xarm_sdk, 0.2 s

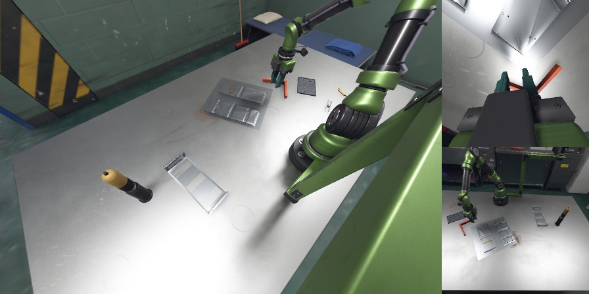R 343 -183 76, 1 0 -100, 96 -26 1, 30. Camera 31 455 531, 39 -35 -85, -66 -75 0
arm.set_servo_cartesian([342.8, -183.2, 76.4, 179.6, 0.0, 74.8])
arm.set_gripper_position(270)

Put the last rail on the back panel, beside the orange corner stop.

arm.set_servo_cartesian([298.6, -212.2, 77.4, 180.0, -0.2, 63.8])
